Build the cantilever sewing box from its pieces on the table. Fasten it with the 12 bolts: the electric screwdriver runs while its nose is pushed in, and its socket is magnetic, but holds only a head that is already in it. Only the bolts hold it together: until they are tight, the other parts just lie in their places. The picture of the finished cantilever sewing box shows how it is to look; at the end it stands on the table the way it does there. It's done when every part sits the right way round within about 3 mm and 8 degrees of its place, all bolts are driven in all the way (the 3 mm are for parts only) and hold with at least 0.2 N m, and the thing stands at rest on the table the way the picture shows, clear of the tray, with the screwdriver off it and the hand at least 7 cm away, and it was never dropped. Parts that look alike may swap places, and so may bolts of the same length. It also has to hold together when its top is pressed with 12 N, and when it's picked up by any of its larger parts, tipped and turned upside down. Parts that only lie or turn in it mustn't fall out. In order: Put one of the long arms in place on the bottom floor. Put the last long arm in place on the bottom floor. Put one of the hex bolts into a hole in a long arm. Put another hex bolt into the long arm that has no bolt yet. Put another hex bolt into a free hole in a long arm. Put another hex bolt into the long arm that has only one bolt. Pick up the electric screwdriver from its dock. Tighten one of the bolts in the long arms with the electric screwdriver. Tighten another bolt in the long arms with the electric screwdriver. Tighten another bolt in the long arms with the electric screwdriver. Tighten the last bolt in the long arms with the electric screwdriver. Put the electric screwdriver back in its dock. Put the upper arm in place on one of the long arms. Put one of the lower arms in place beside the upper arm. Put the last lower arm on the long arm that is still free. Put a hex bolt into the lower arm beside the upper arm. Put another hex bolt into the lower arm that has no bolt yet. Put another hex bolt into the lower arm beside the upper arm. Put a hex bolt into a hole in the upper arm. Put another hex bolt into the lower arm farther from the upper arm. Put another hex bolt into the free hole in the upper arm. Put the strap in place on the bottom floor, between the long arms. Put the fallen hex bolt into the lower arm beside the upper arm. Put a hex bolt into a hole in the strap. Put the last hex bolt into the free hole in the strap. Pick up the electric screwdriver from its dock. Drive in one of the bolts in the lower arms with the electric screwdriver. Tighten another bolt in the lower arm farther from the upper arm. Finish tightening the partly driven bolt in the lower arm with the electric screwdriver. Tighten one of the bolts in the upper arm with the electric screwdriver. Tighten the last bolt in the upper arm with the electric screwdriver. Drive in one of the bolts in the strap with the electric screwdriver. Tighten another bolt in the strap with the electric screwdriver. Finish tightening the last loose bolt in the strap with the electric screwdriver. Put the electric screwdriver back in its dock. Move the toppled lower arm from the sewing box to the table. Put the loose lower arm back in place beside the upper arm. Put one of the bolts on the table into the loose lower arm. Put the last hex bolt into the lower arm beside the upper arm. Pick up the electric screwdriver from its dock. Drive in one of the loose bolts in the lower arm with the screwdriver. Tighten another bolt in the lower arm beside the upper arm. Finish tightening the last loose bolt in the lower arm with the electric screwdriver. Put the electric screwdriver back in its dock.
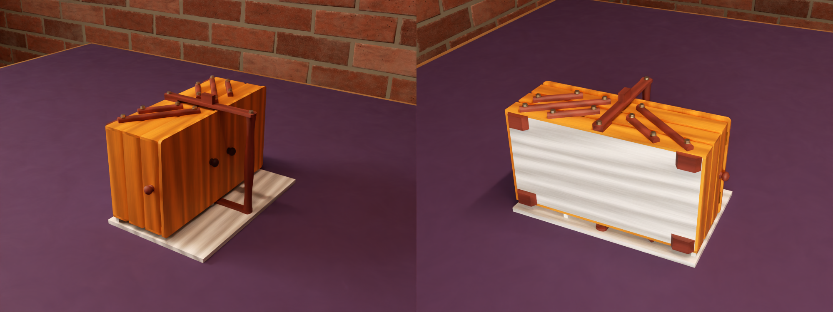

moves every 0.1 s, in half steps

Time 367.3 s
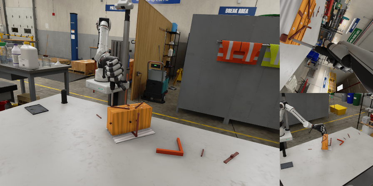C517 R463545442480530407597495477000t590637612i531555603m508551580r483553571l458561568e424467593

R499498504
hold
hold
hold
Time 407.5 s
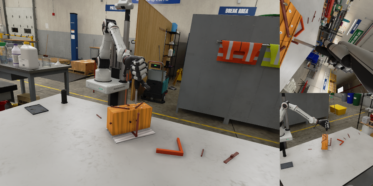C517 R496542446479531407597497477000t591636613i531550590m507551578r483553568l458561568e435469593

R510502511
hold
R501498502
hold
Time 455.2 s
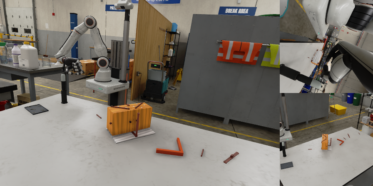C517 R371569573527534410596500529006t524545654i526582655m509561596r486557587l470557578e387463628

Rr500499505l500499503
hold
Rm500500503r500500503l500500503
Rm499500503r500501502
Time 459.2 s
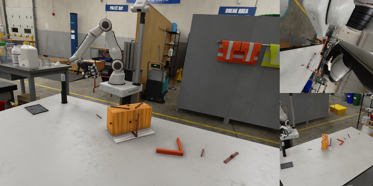C517 R406573570527534410596500529005t524548655i525586657m509562605r486557594l469556585e421466625

R502548501e502550501
R500556500e502560501
R500562500e506566502
R500564500e510574501
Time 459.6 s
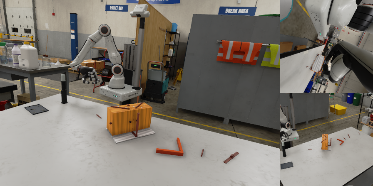C517 R406587570527534410596500528005t524548655i525586657m509562605r486557594l469556585e419477625

R500562500e518578503
R500556500e524578504
R500548500e530574504
R500536500e534566505
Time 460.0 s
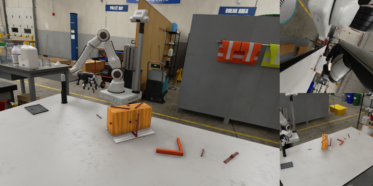C517 R406598570527534410596500528005t524548655i525586657m509562605r486557594l469556585e417487624

R499522502e532552504
Re526536505
hold
hold
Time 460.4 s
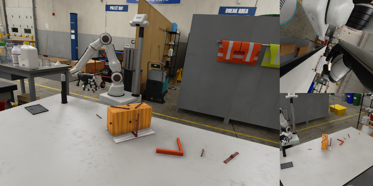C517 R406600570527534410596499528005t524548655i525586657m509562605r486557594l469556585e422494625

hold
R502502501
hold
hold
R500500500
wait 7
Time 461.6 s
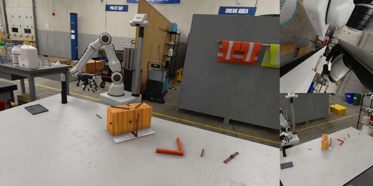C517 R406600570527534410596500529005t524548655i525586657m509562605r486557594l469556585e421494625

R499494496502500501500
R497482487506498502500
R496470476511494505500
R495464464519492507500
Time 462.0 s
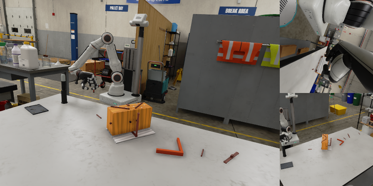C517 R405596566529541413595500531005t524548655i525586657m509562605r486557594l469556585e426493624

R497460450525490508500
R501456440527488509500
R505454433529488509500
R508454428528488511500
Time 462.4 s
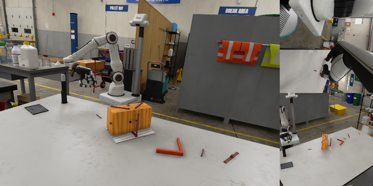C517 R405587553531562428592499539005t524548655i525586657m509562605r486557594l469556585e434491622

R515454427528490511500
R520458429528490511500
R525462428528490513500
R530470425528490513500
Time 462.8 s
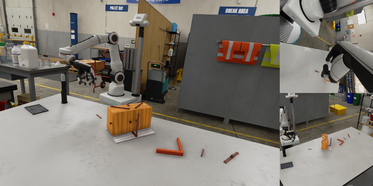C517 R410579538529580448588499547005t524548655i525586657m509562605r486557594l469556585e436491617

R532478424525490515500
R537490421525490515500
R542502418527490517500
R544514418525490517500
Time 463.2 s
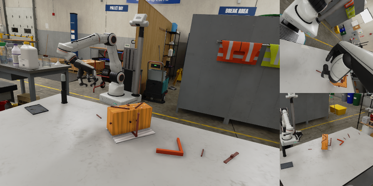C517 R418579521521593469584499554005t524548655i525586657m509562605r486557594l469556585e434494605

R547526421523490516500
R552540425519490515500
R555550432517492515500
R555556440513492514500
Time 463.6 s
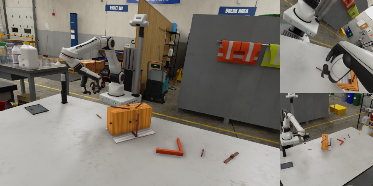C517 R429589505511599487580499560005t524548655i525586657m509562605r486557594l469556585e433502586

R557560447512490511500
R555562454510490511500
R553564462508492508500
R551562472504494507500
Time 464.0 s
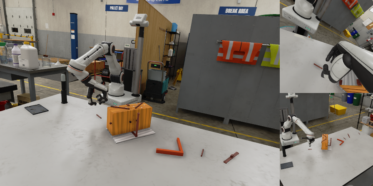C517 R441603496504600497576499565005t524548655i525586657m509562605r486557594l469556585e437512571

R545556479503494505500
R536546482503494503500
R526540488501496502500
R518534494499498502500
